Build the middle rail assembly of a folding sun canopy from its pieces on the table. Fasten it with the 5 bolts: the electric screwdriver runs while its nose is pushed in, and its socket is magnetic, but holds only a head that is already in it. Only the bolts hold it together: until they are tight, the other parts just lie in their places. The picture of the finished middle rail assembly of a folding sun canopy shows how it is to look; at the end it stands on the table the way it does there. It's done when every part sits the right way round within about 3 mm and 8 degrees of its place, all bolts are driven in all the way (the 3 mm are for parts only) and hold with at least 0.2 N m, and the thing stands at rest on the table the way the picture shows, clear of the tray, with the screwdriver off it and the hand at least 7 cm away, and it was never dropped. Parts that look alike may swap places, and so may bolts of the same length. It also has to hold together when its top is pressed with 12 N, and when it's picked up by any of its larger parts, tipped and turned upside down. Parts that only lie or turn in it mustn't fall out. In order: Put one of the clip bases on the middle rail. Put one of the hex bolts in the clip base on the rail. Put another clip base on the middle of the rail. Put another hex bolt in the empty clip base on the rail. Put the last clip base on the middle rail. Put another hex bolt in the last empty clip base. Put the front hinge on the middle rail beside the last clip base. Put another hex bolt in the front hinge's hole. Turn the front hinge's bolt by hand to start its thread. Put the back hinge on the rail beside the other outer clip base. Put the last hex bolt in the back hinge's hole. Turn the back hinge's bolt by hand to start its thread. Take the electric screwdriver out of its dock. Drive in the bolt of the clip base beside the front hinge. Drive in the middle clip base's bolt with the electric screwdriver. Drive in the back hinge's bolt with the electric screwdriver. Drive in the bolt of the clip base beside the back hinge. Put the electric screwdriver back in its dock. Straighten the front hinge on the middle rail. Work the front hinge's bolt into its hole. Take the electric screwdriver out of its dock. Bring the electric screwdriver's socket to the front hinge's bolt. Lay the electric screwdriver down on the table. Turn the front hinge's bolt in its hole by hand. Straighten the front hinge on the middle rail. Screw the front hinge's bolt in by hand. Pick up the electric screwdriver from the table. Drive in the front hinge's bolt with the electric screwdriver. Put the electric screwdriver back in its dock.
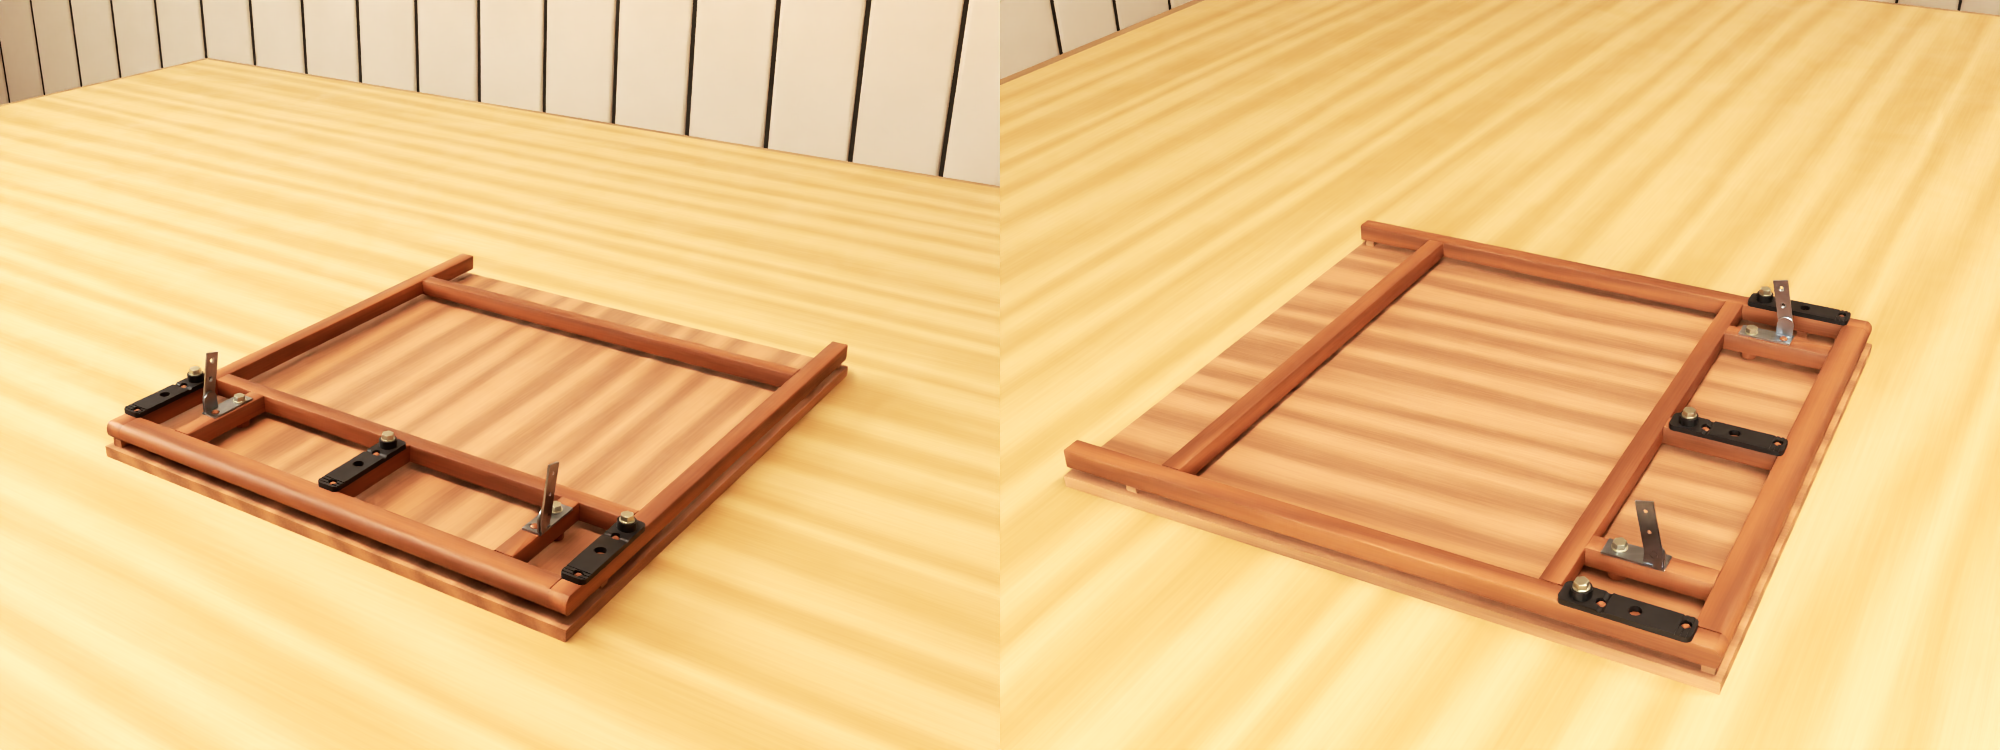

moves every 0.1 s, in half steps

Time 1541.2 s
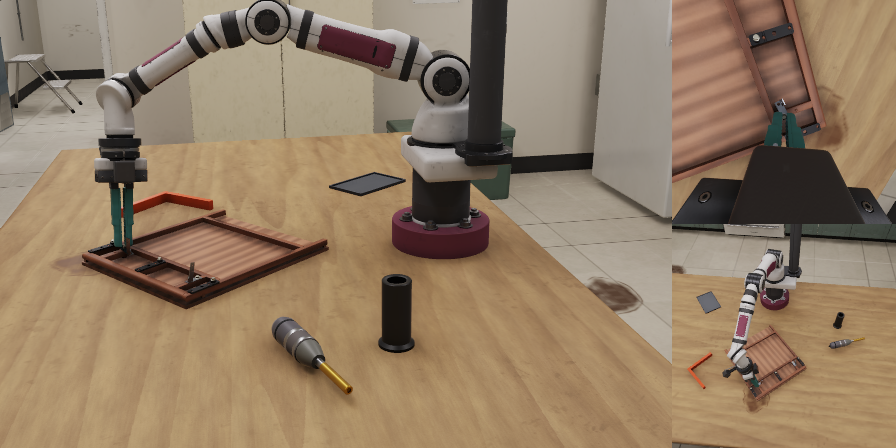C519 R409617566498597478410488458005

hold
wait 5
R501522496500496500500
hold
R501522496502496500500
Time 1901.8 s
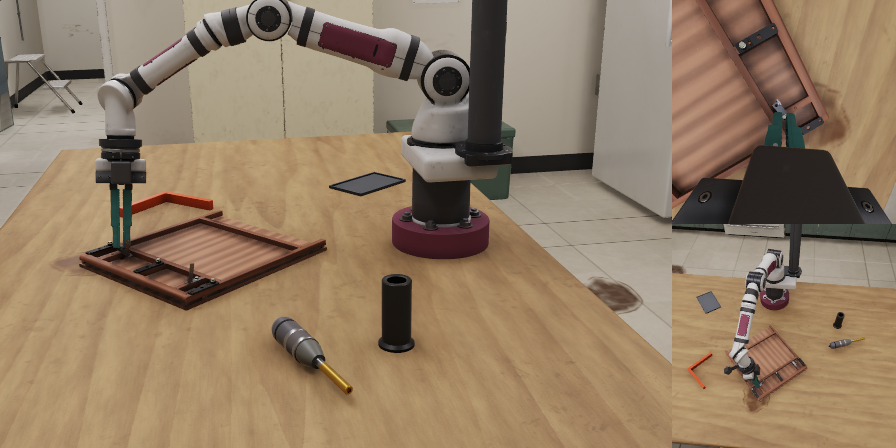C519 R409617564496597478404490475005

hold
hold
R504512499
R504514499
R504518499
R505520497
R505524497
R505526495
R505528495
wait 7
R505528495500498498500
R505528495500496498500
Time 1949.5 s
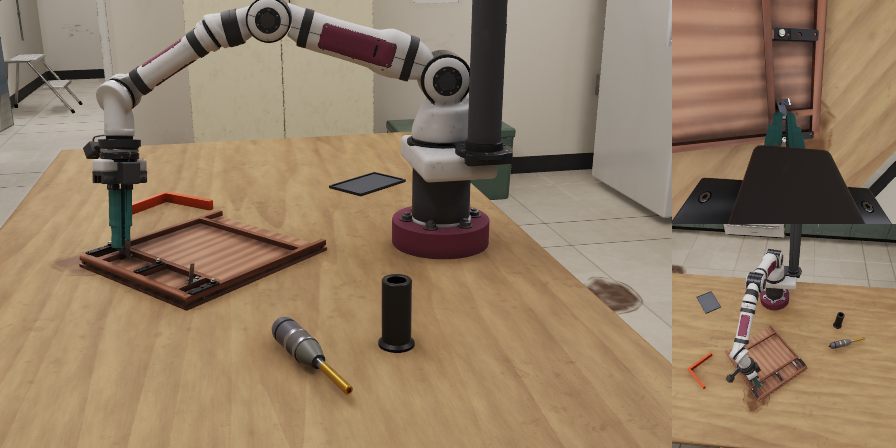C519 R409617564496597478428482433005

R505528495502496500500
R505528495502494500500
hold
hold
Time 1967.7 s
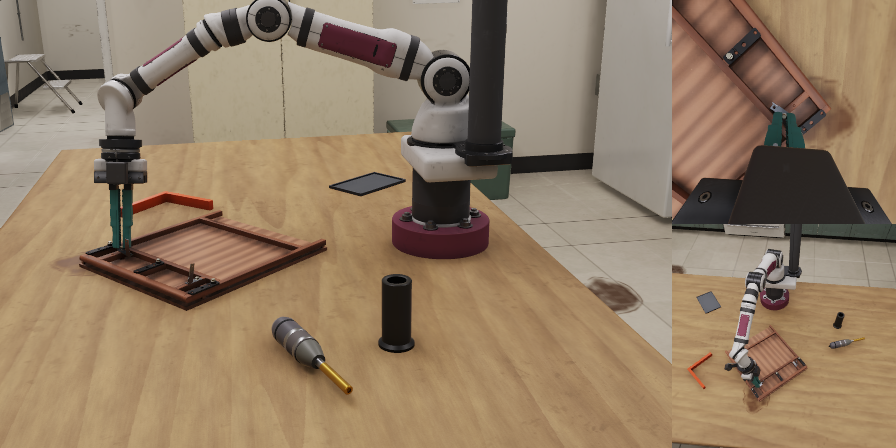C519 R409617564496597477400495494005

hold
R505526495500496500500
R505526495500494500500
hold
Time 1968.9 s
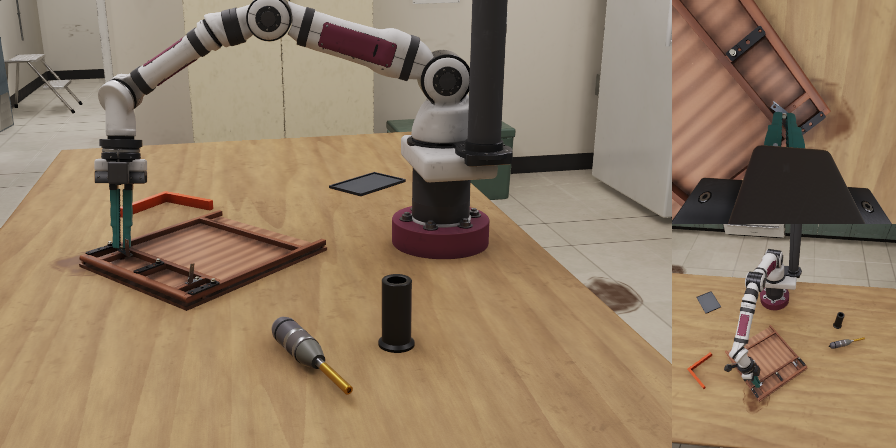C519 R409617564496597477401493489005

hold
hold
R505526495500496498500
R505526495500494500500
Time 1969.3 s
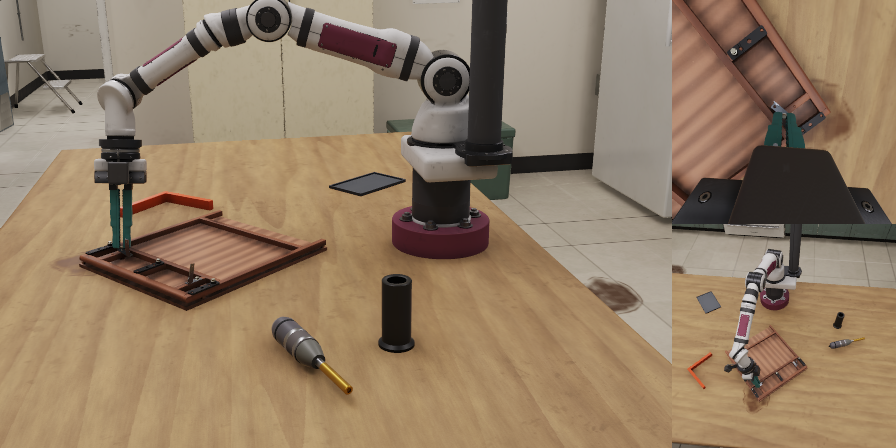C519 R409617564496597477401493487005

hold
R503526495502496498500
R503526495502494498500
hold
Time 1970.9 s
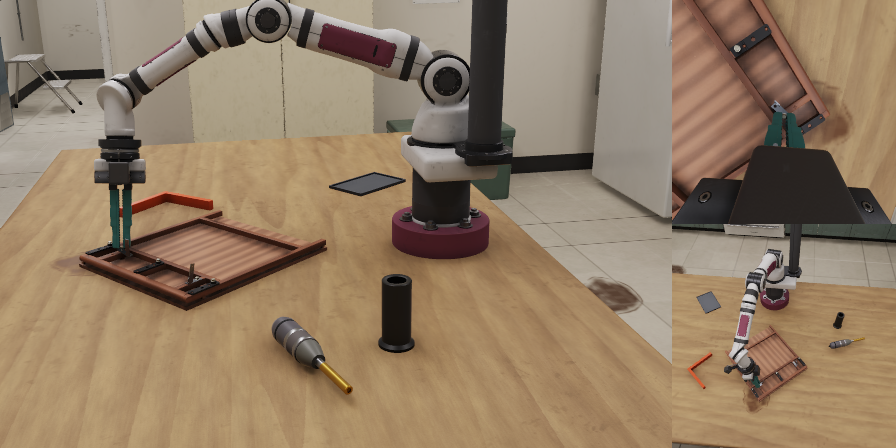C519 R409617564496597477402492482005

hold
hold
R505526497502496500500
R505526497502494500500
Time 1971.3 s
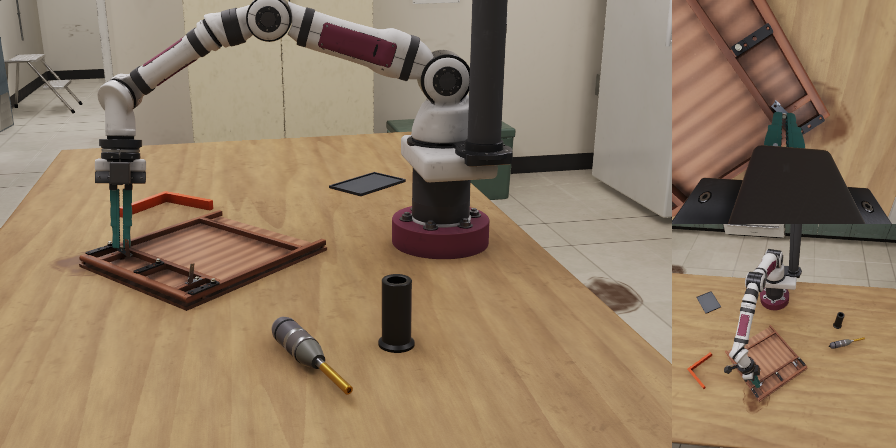C519 R409617564496597477403491480005

hold
R505526497500496498500
R505526495500494498500
hold
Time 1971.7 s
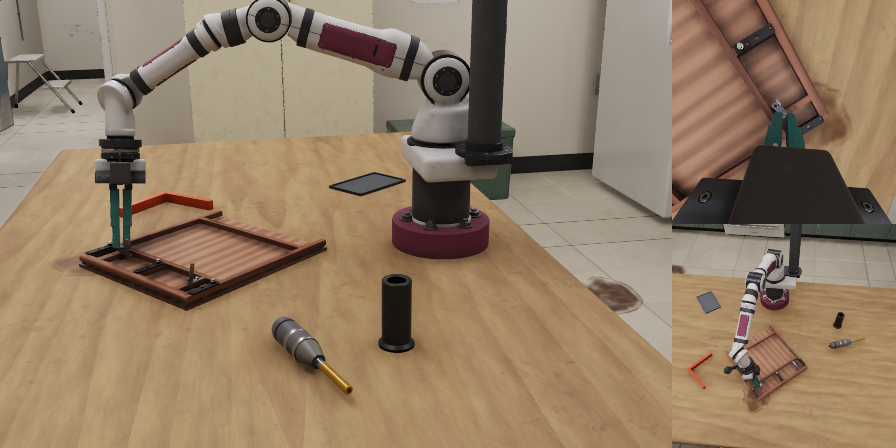C519 R409617564496597477403491477005

R505526497502496498500
R505526497502496500500
R505526497502494500500
hold
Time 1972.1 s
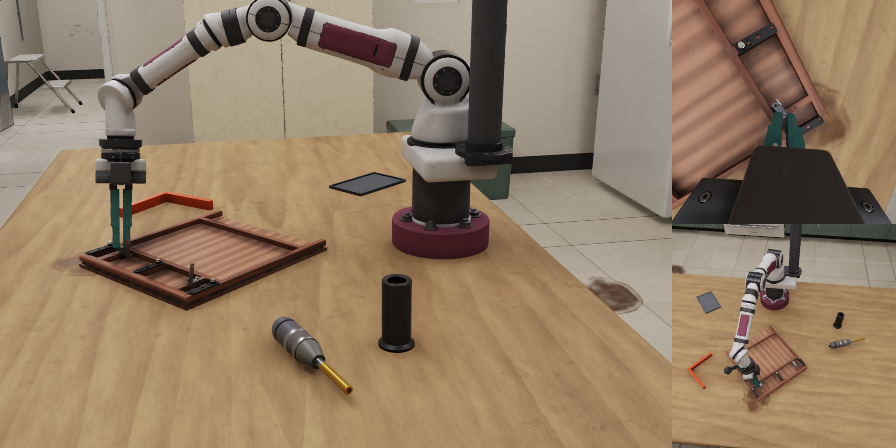C519 R409617564496597477404490475005

hold
R505526497502496498500
R505526497502494498500
hold
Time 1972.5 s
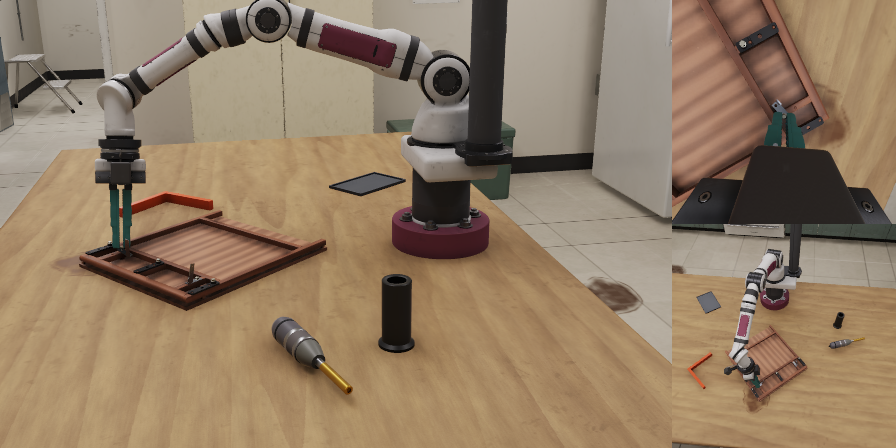C519 R409617564496597477404490473005

R505526497500496500500
R505526497502496500500
R505524495502494500500
hold
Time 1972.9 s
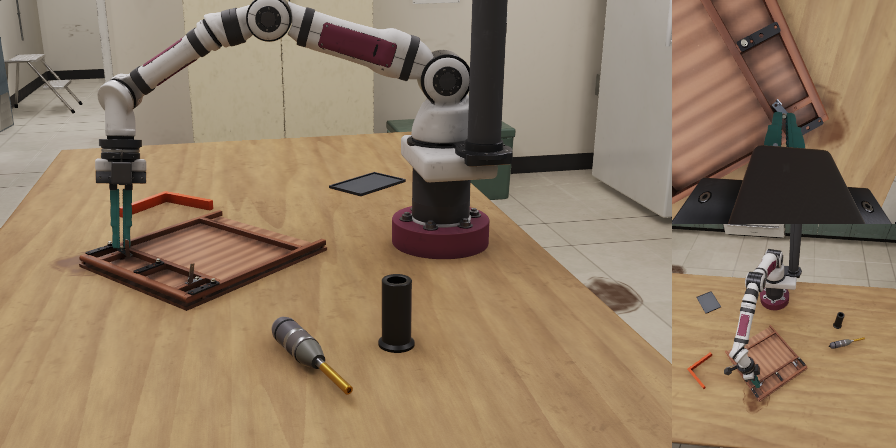C519 R409617564496597477405489471005

R505526497500496498500
R505526497500496498500
R505526497502494498500
hold
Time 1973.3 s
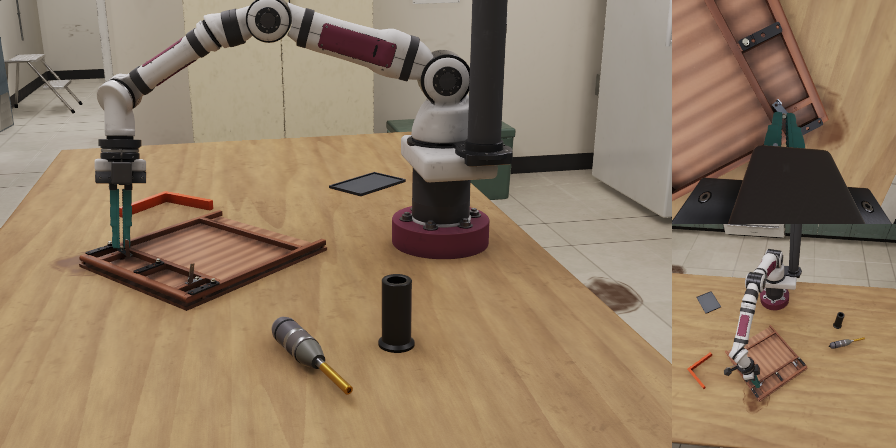C519 R409617564496597477406489469005

R505526495502496500500
R505526495502496500500
hold
R505526495500496498500
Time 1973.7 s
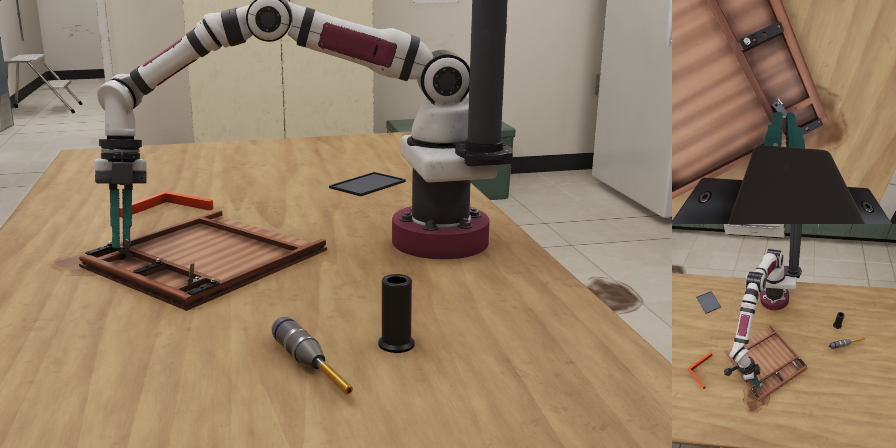C519 R409617564496597478406488468005

R505526495500494498500
hold
R507526495502496500500
R507526495502496500500
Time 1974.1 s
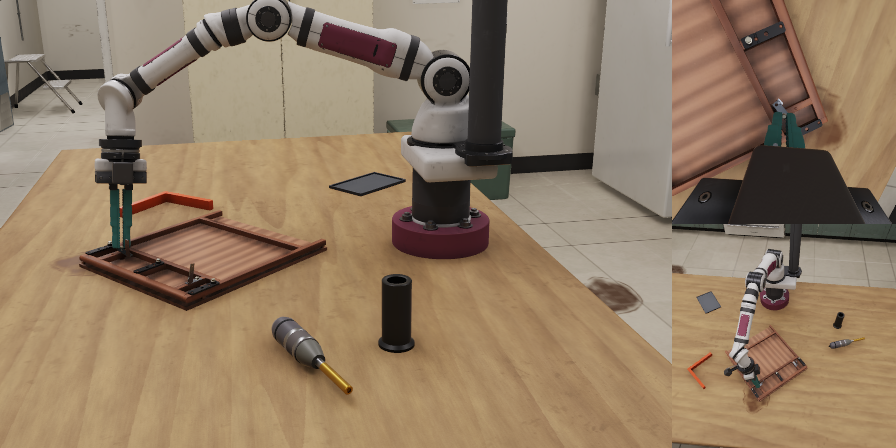C519 R409617564495597478407487466005

R507526495500494498500
hold
R505526495500496498500
R505526495502496498500
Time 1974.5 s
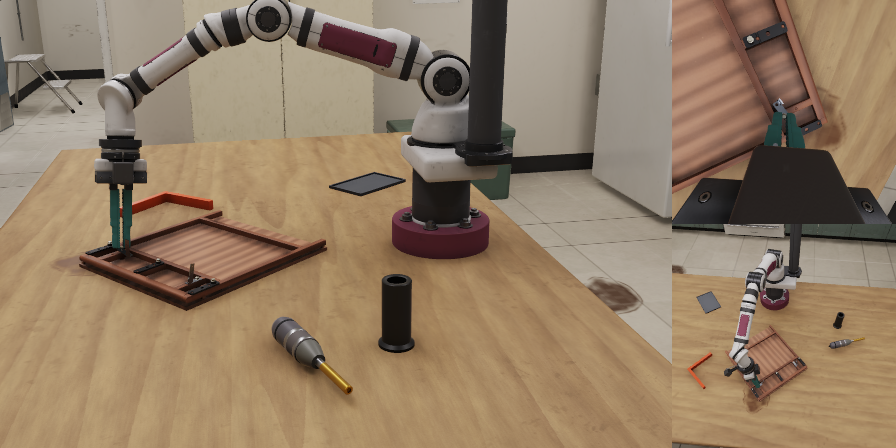C519 R409617564496597477408487464005

R505526495502494498500
hold
R507526495500496498500
R507526495500496500500
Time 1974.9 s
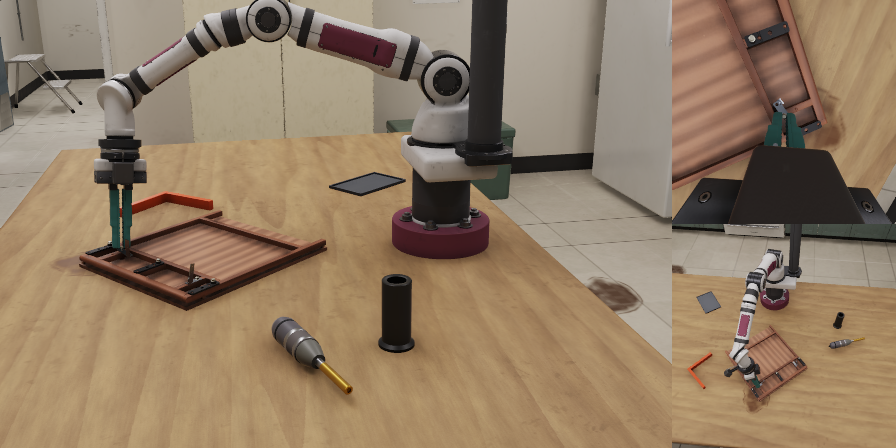C519 R409617564496597478408487462005

hold
R505526495500494498500
hold
hold
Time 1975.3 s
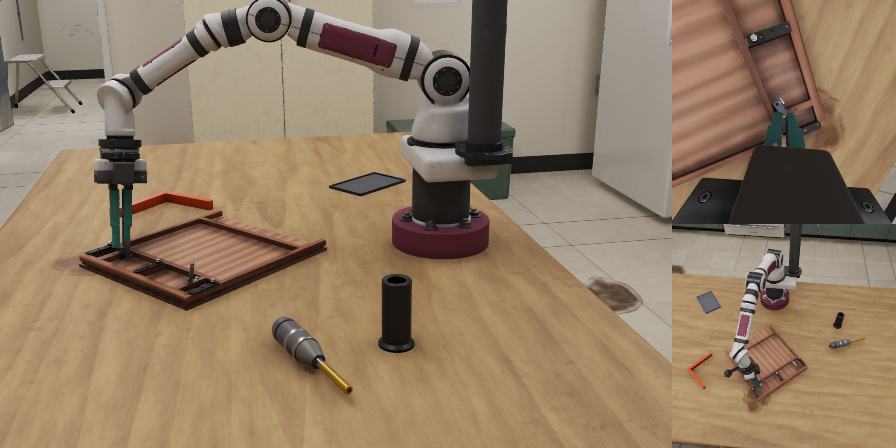C519 R409617564496597477409487460005

hold
R507526495
hold
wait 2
R507526495500496498500
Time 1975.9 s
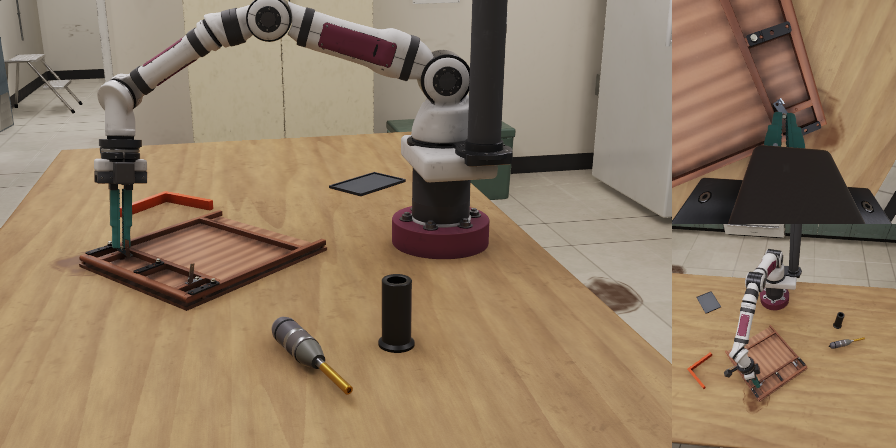C519 R409617564496597477409486460005

hold
R505526495500496498500
R505526495502496498500
R505526495502496498500
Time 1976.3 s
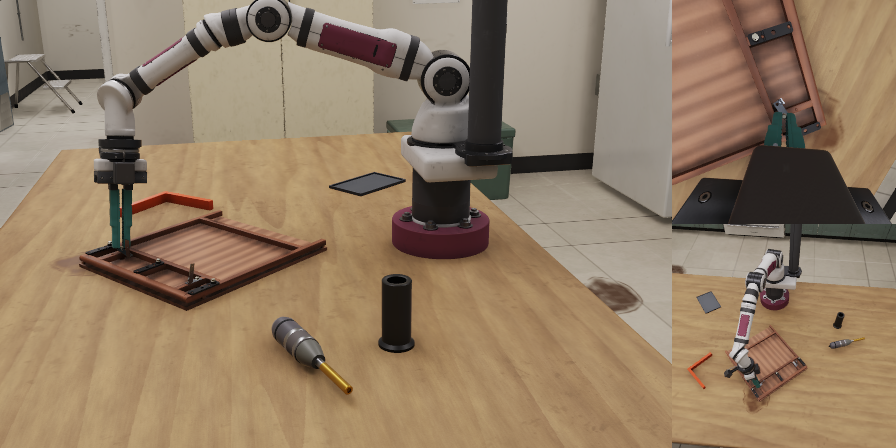C519 R409617564496597478410486458005

R505526495500496498500
R505526495500494498500
hold
R505526495500496500500
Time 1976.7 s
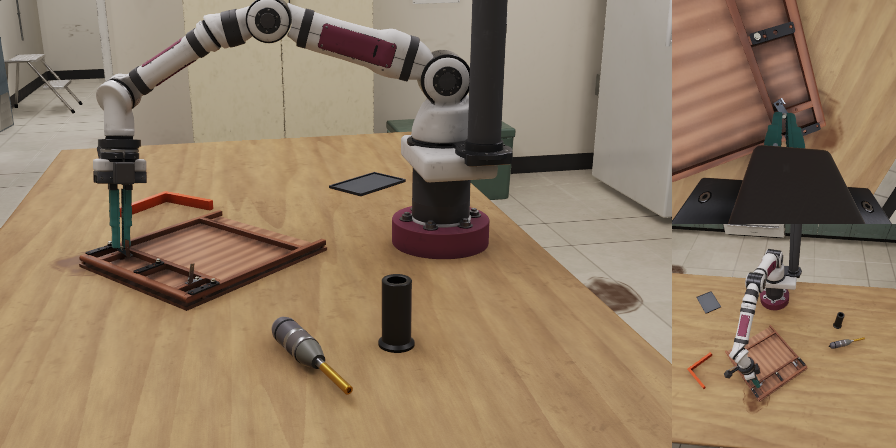C519 R409617564496597478411486456005

R505526495500496500500
hold
R505526495502496498500
R505526495502494498500
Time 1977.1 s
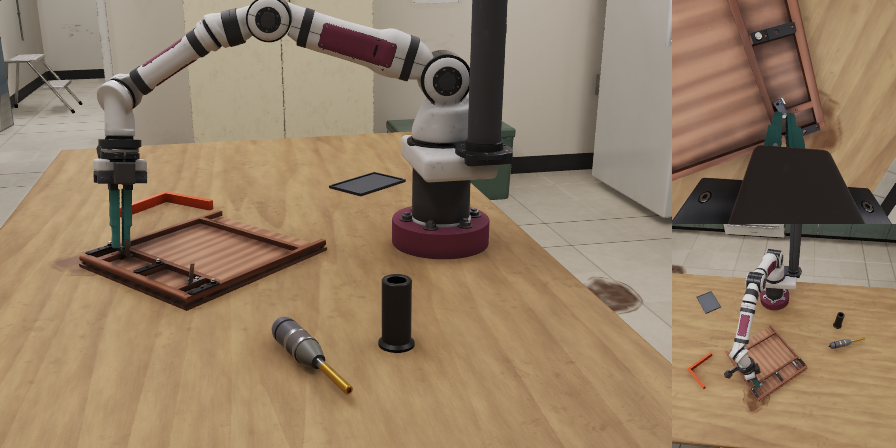C519 R409617564496597478412486454005

hold
R505524495500496500500
R505524495500496500500
hold
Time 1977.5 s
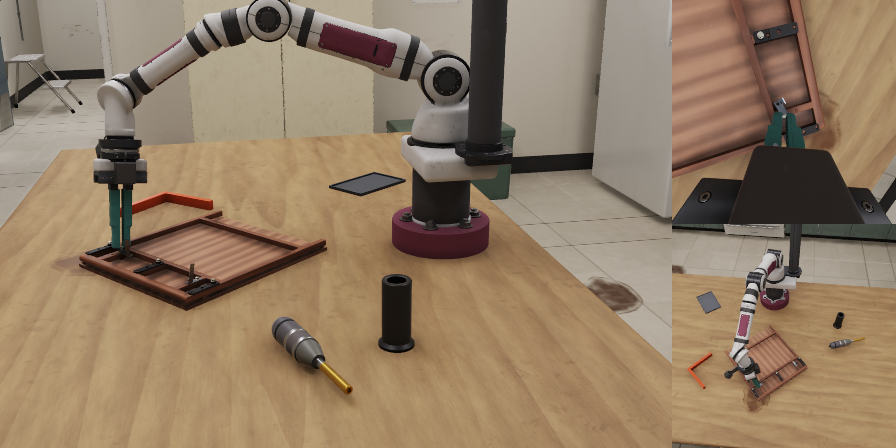C519 R409617564496597478413485453005

R505526495500496498500
R505526495500494498500
hold
R505526495502496500500
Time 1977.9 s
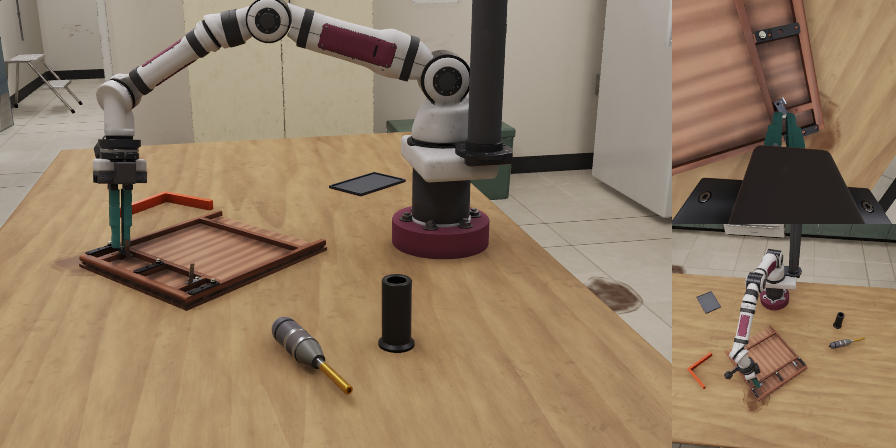C519 R409617564496597477414485451005

R507526495502496500500
R507526495500496498500
R505526495500496498500
R505526495500496498500
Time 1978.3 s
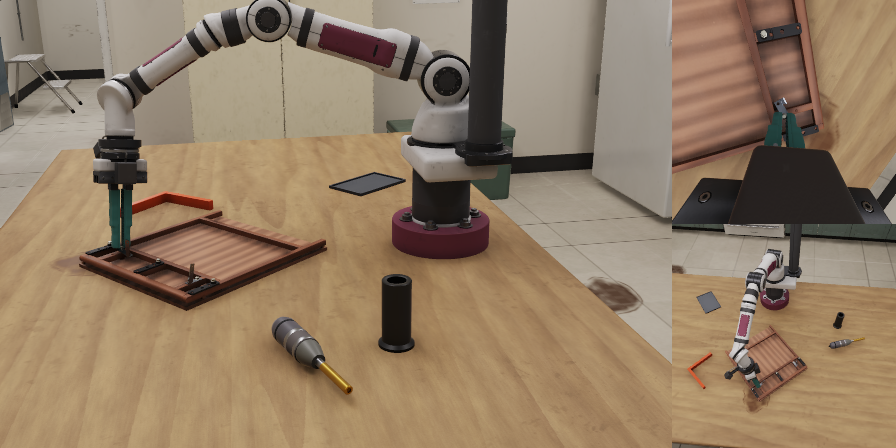C519 R409617564496597477415484449005

R507526495500494498500
hold
R507526495502496498500
R507526495502496498500
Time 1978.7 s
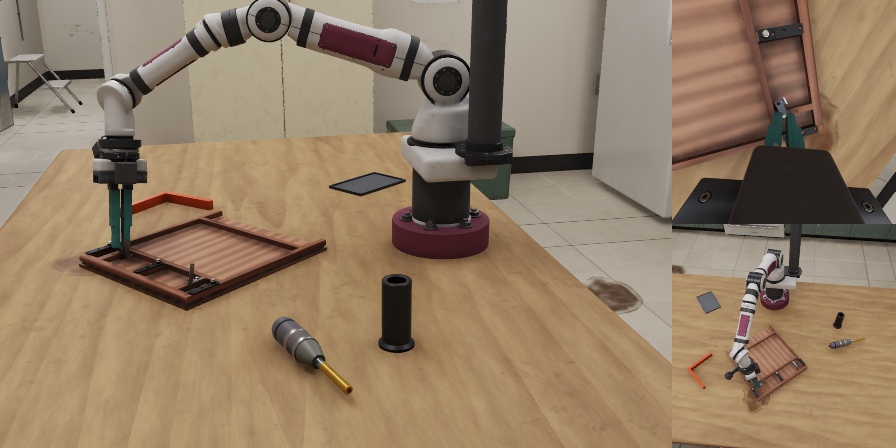C519 R409617564496597478417484447005

R507526495500496498500
R507526495500496498500
R507526495500496498500
R507526495502496498500
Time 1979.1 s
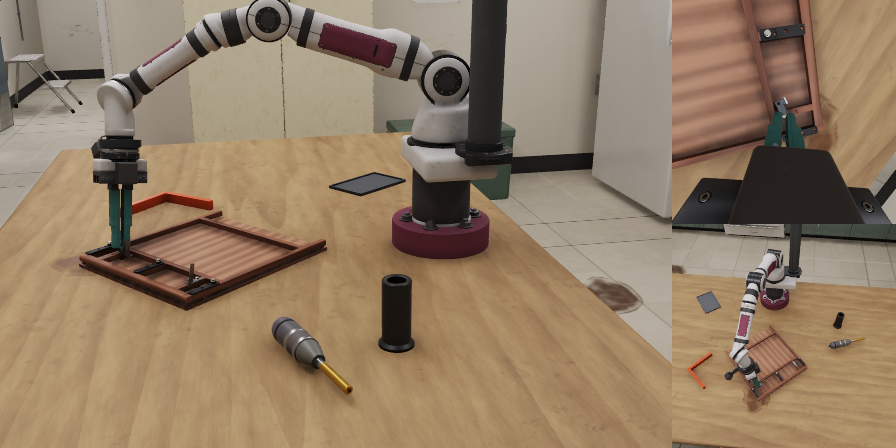C519 R409617564496597477418484446005

R507526495500496498500
R507526495500494498500
hold
R507526495502496498500
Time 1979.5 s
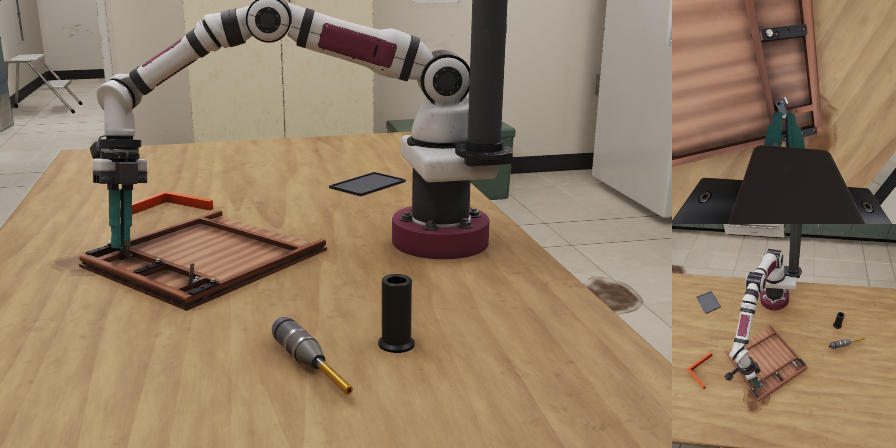C519 R409617564496597477419483444005

R507526495502496498500
R507526495500496498500
R507526495500496498500
R505526495500496498500
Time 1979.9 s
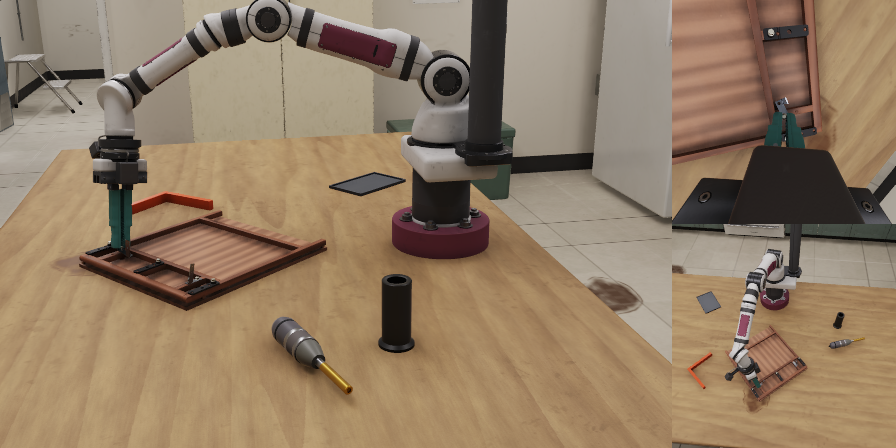C519 R409617564496597478420483442005

R505526495502494498500
hold
R507526495500496500500
hold
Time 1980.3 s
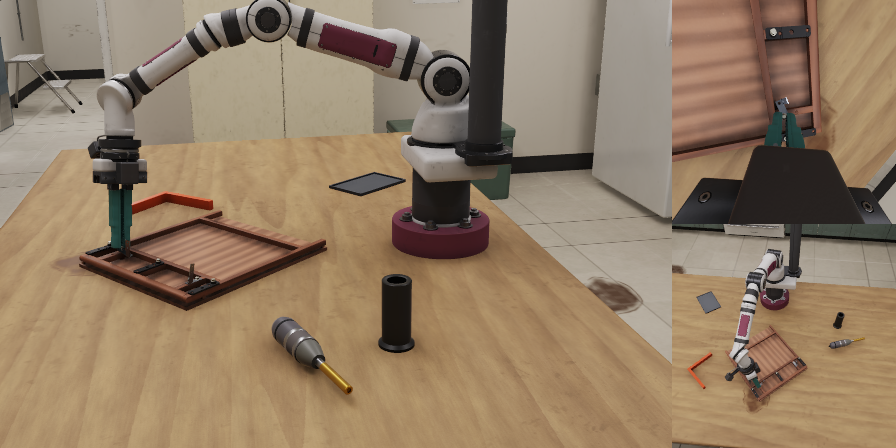C519 R409617564495597477422482441005

R507526495500496498500
hold
R507526495502496498500
R507526495502496498500
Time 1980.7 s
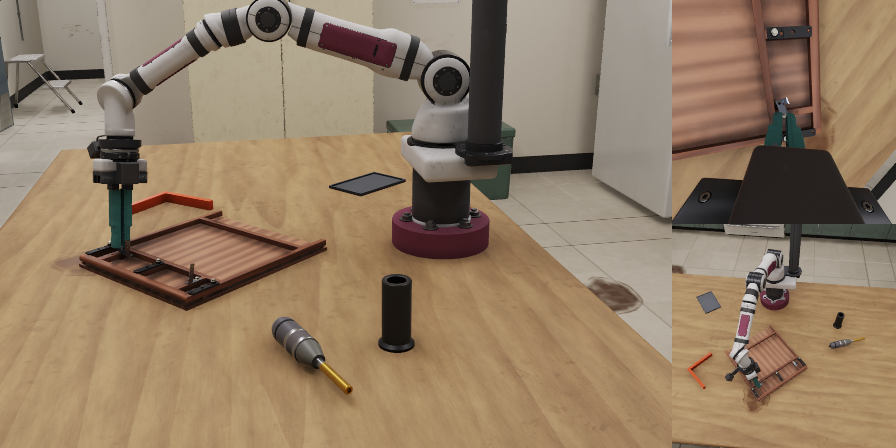C519 R409617564495597478423482439005

R507524495500494498500
hold
hold
hold
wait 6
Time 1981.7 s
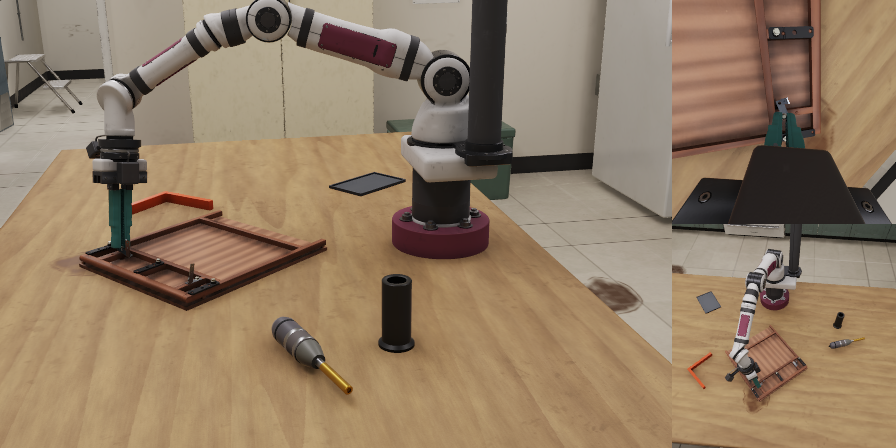C519 R409617564496597477424482438005

hold
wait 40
R507524495500500498509
R507516497
R506510499501506496500
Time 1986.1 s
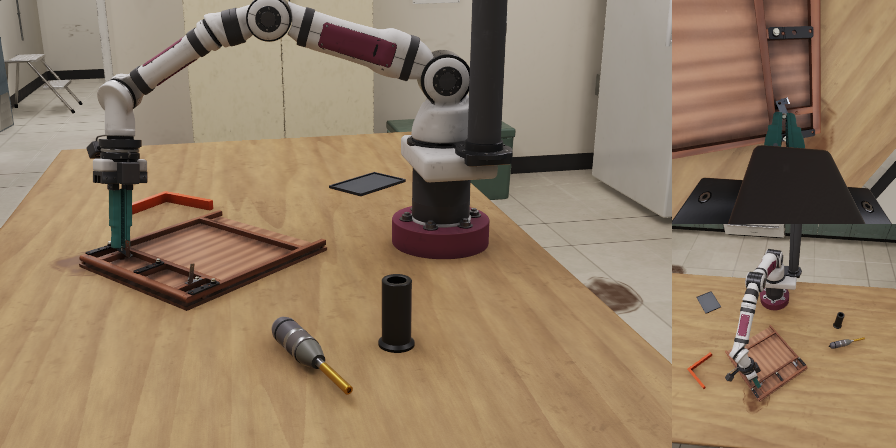C519 R409617564495597477423482438005

R506508499500534490500
R508510500498562481500
R508510500497578479509
R508510500497580479500
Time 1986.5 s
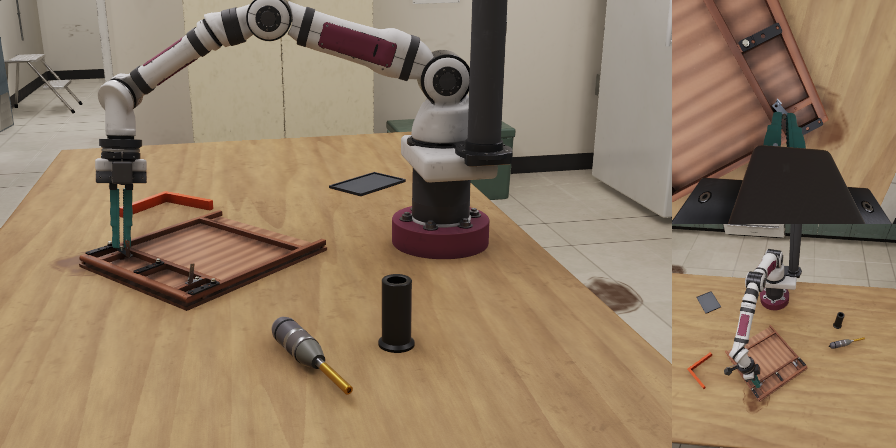C519 R409617564495597477403490477006

R508510500499580479500
R508510500499574479500
R507510497499546485500
hold
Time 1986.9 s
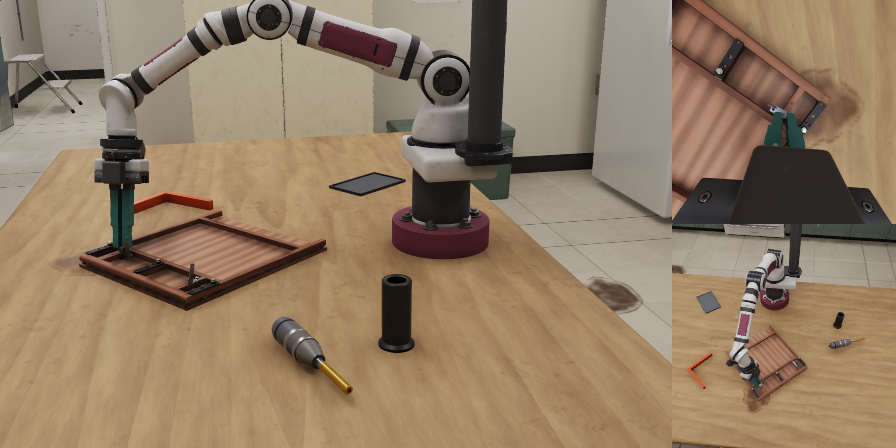C519 R409617564496597478402500518006

hold
hold
hold
R506510499498500498490
hold
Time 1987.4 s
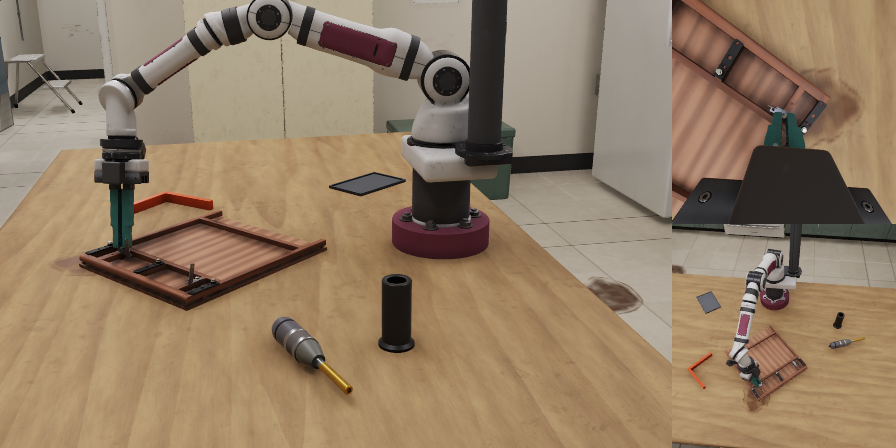C519 R409617564496597477402500519006

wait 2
R507512497
R507514497
R505518497
R505520495
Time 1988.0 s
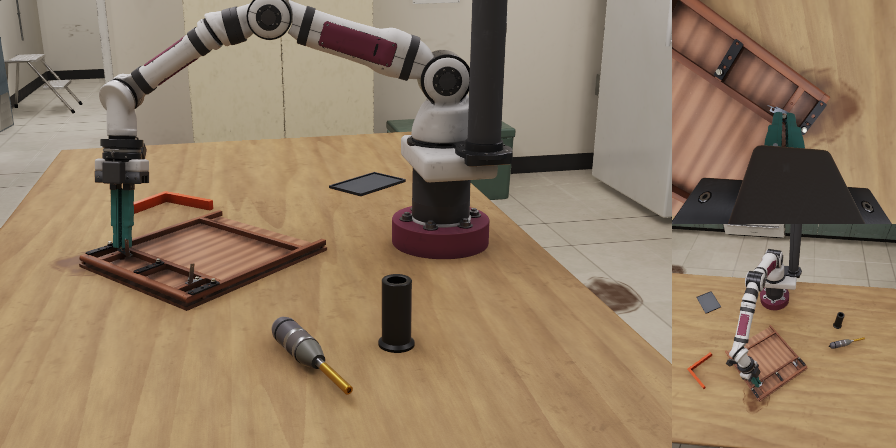C519 R409617564496597477402500519005

R505522495
R505526495
R505528495
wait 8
R505528495502498498500
hold
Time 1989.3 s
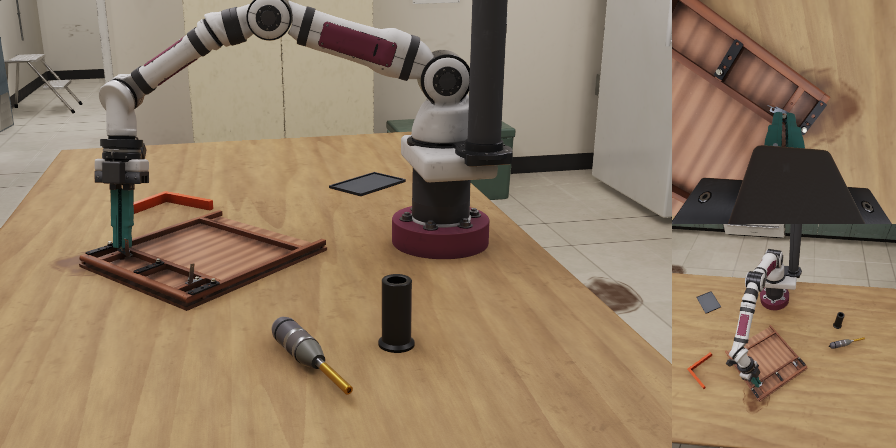C519 R409617564496597477402500519005

R505528495500496498500
hold
hold
R505528495502496498500
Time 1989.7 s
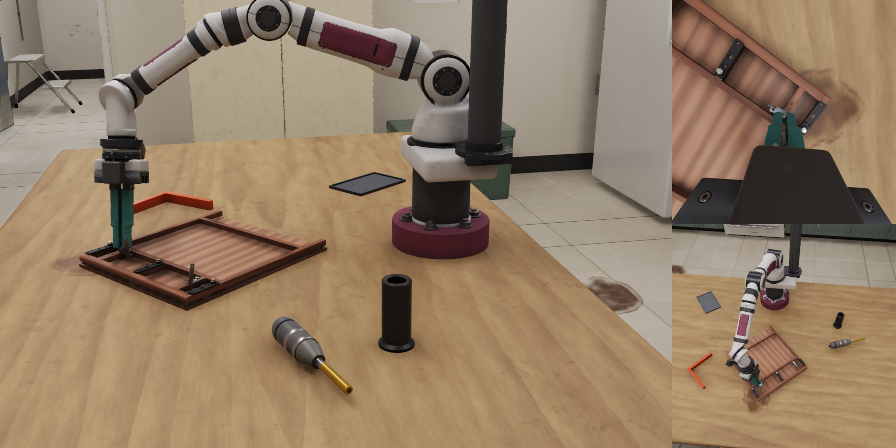C519 R409617564496597477402500518005

hold
hold
R505528495500496498500
hold
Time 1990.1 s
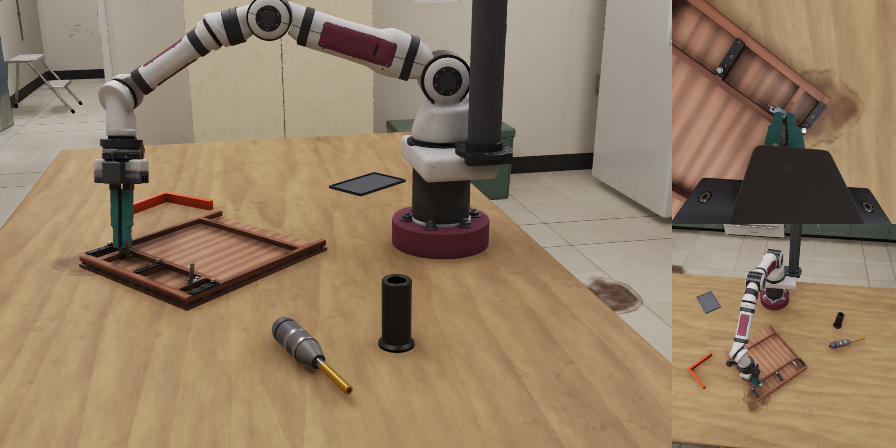C519 R409617564496597477401500516005

R505528495502496498500
hold
R505526495502496498500
hold
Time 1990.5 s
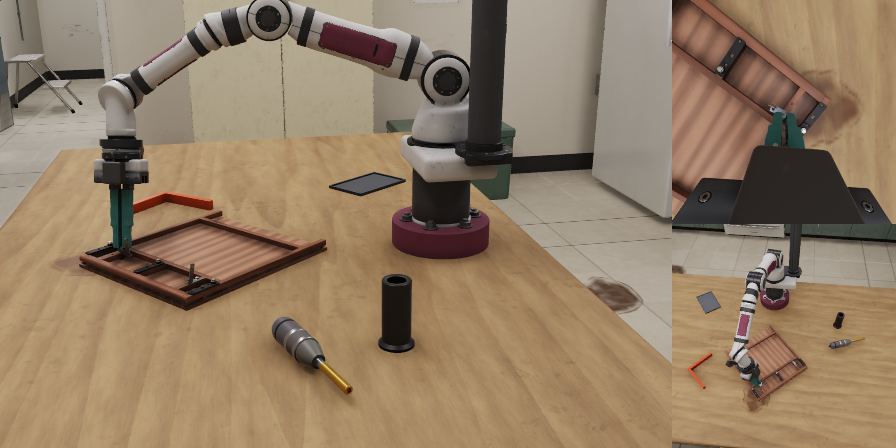C519 R409617564496597477401499515005

R505526495500496500500
R505526495500496500500
R505526495500496498500
R505528495502496498500
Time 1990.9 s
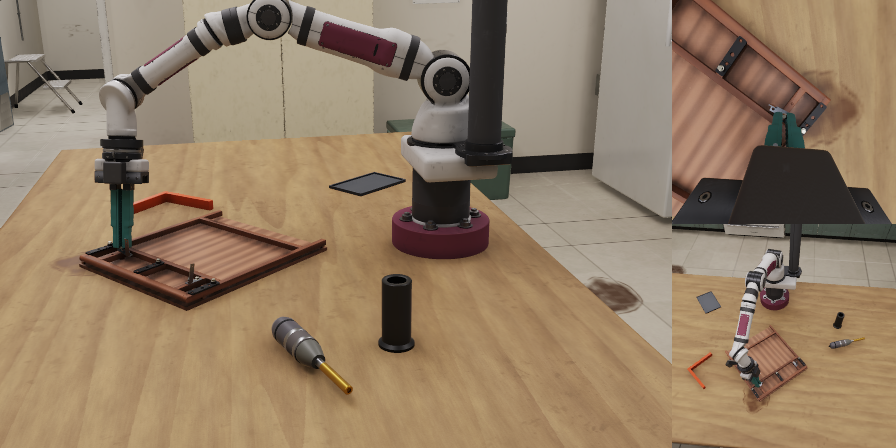C519 R409617564496597477401499513005

R505528495502496498500
R505528495500496498500
R505528495500496498500
hold
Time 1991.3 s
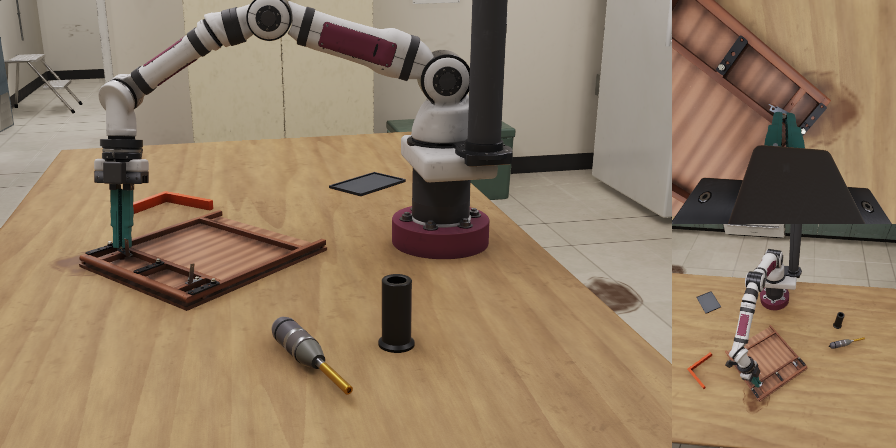C519 R409617564496597477401499512005

R505528495502494498500
hold
hold
R505528495500496498500
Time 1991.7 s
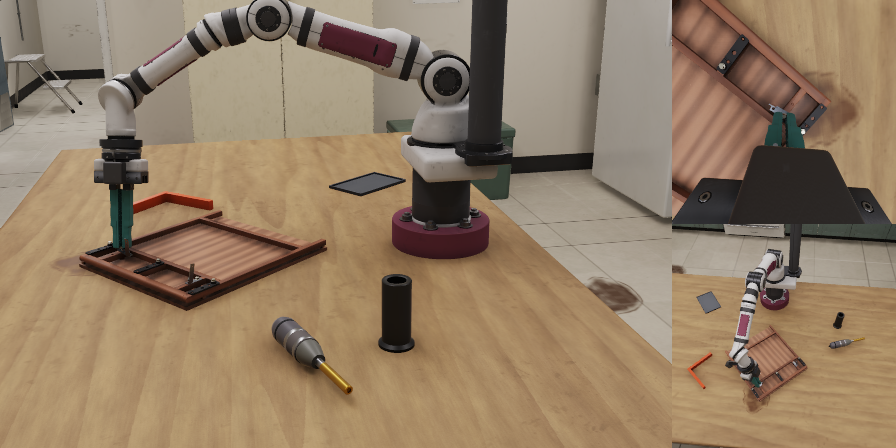C519 R409617564496597477401498510005

hold
R505528495502496500500
R505528495502494500500
hold
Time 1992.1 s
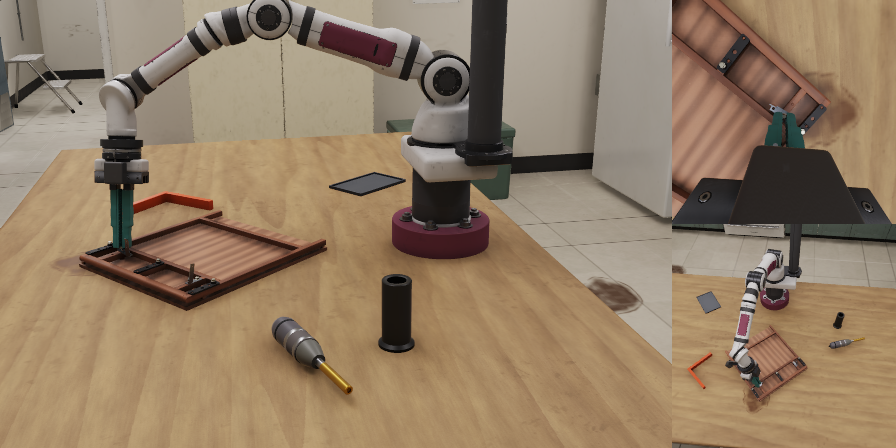C519 R409617564495597477400497509005

hold
R506528493500496498500
hold
R505528495502496498500
